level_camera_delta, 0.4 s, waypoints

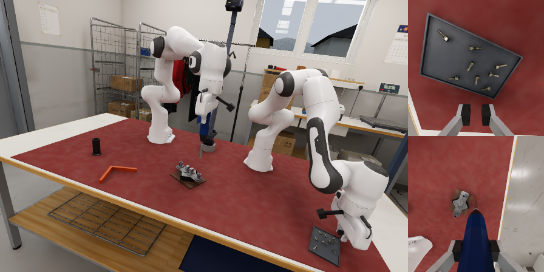R 37 214 778, 0 100 0, -31 0 -95, 34. L 580 519 553, 0 100 1, 21 0 98, 15. Camera 576, 5 35 94, 99 -13 0

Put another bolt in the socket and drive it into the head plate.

R500499500500500500490 L493515502500506500491
